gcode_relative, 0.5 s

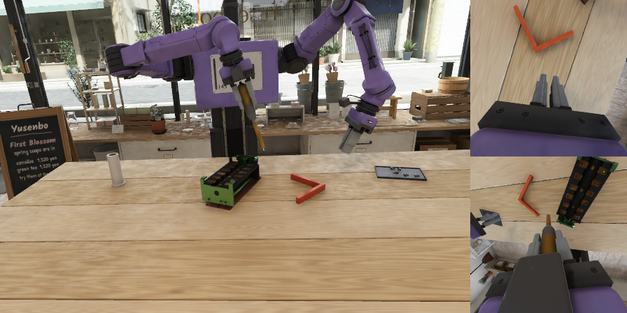R 448 -19 283, 0 29 -96, -12 -95 -28, 30. L 491 283 120, -7 -40 -91, -100 6 5, 12. Base. Camera 1412 -186 475, -93 12 -35, 14 99 -6

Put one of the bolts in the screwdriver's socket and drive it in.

T1 G91 G1 X-8.4 Y3.4 Z-6.1 A-8.8 B0.3 C0.0 S0.0
T2 G91 G1 X16.2 Y117.6 Z-24.6 A18.7 B-2.0 C0.7 S11.6
